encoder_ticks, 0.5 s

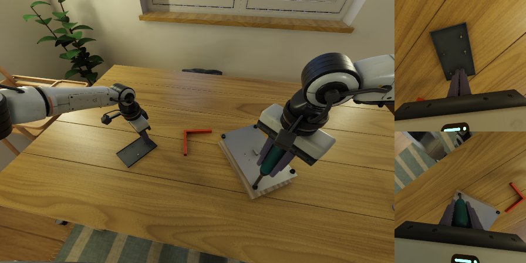R joints 113 46 -115 124 -81 75 -57, 365 -180 960, 0 0 -100, 76 64 0, 31. L joints 83 30 -114 62 -80 59 165, 577 244 776, 5 -5 -100, 72 69 0, 2. Torso joints 385. Base. Camera 147 3 1351, 65 2 -76, 4 -100 0
3335,2576,745,3460,1129,2902,1400,31,2994,2386,746,2749,1133,2716,3922,2,385,0,0,2048

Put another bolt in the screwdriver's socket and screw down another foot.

3336,2579,745,3459,1131,2906,1396,0,2992,2386,746,2748,1134,2716,3921,0,385,0,0,2048
